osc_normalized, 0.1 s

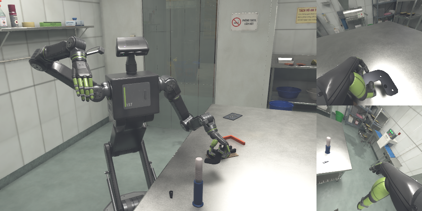R 386 -304 473, 0 0 -100, 100 0 0, 96, tips 15 -12 123, 21 106 124, 4 106 125, -13 107 122, -28 104 102. L 450 321 63, 30 -36 -88, -73 -69 4, 17, tips 17 -24 108, 17 -67 108, 7 -45 62, -10 -43 56, -21 -42 51. Base. Camera 1484 -442 749, -88 36 -30, 39 92 -2

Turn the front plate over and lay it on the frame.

[0.000, 0.000, 0.000, 0.000, 0.000, 0.000, -1.00, 0.000, 0.000, 0.000, 0.000, 0.000, 0.000, 0.000, 0.000, 0.000, 0.000, 0.000, 0.000, 0.000, 0.000, 0.000, -0.038, 0.036, 0.006, -0.020, -0.012, -0.091, 0.96, 0.000, 0.000, 0.000, 0.000, 0.000, 0.000, 0.000, 0.000, 0.000, 0.000, 0.000, 0.000, 0.000, 0.000, 0.000, 0.000, 0.000, 0.000]
